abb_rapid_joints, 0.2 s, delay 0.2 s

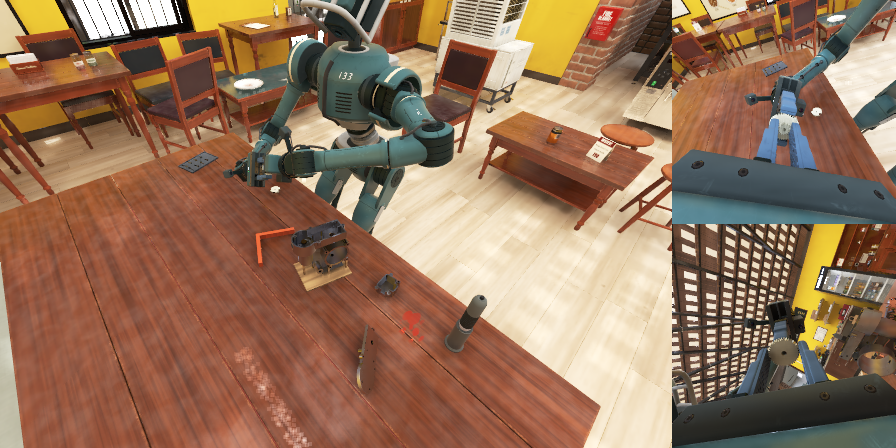R joints 27 16 -44 85 -26 53 -45, 441 63 245, 1 87 50, 46 44 -77, 40. L joints 101 55 -110 107 -29 41 -101, 441 81 257, -1 -87 -50, -89 23 -39, 16. Torso joints 380. Base. Camera 806 777 766, -48 -53 -70, -74 67 1
T_ROB_R: MoveAbsJ [27.4,16.3,-43.8,84.9,-25.9,53.1,-45.2], vmax, fine, tool0;
T_ROB_R: g_MoveTo 39.8;
T_ROB_L: MoveAbsJ [101.0,55.4,-110.4,106.9,-28.9,41.2,-100.8], vmax, fine, tool0;
T_ROB_L: g_MoveTo 16.1;
Set_torso [380.3];
Set_base [0.0,0.0,0.0];

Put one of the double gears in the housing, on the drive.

T_ROB_R: MoveAbsJ [27.5,16.2,-43.9,84.8,-25.9,53.4,-45.1], vmax, fine, tool0;
T_ROB_R: g_MoveTo 51.6;
T_ROB_L: MoveAbsJ [101.0,55.3,-110.4,106.9,-28.9,41.0,-100.7], vmax, fine, tool0;
T_ROB_L: g_MoveTo 0.0;
